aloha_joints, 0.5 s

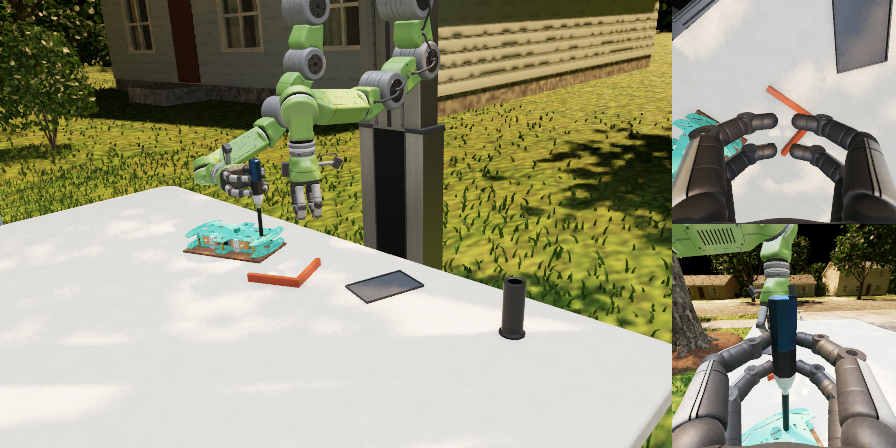R joints -1 7 19 46 125 -105 15, 501 59 189, 4 100 2, 100 -4 1, 21, tips 19 -18 145, 18 19 145, -18 19 145, -18 -18 144. L joints 7 -18 76 39 41 -119 -87, 494 248 139, -1 0 -100, 50 87 -1, 12, tips 18 15 131, 18 -14 130, -18 -15 130, -18 14 130. Torso joints 787. Base. Camera 1262 1208 550, -63 -70 -33, -73 68 -5
[0.125, -0.313, 1.319, 0.674, 0.708, -2.075, -1.516, 0.10, 0.018, 0.015, 0.131, 0.018, -0.014, 0.130, -0.018, -0.015, 0.130, -0.018, 0.014, 0.130, -0.015, 0.124, 0.336, 0.806, 2.189, -1.841, 0.266, 0.17, 0.019, -0.018, 0.145, 0.018, 0.019, 0.145, -0.018, 0.019, 0.145, -0.018, -0.018, 0.144, 0.787, 0.000, 0.000, 0.000]

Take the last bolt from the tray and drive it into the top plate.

[0.125, -0.314, 1.319, 0.675, 0.708, -2.074, -1.516, 0.10, 0.018, 0.014, 0.131, 0.018, -0.014, 0.130, -0.018, -0.015, 0.130, -0.018, 0.014, 0.130, -0.030, 0.093, 0.369, 0.849, 2.182, -1.820, 0.300, 0.05, 0.018, 0.006, 0.134, 0.016, -0.016, 0.126, -0.020, -0.016, 0.126, -0.020, 0.018, 0.123, 0.787, 0.000, 0.000, 0.000]
